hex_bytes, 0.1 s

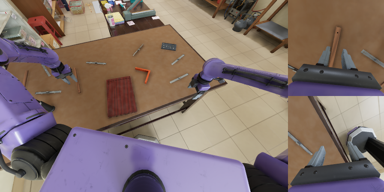R 306 527 316, 0 100 0, 9 0 -100, 72. L -521 569 434, 0 100 -1, -89 0 -46, 38. Base. Camera 639, 0 88 48, 100 0 0

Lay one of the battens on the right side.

8008008008008008003AA80180180580080080097F800800800
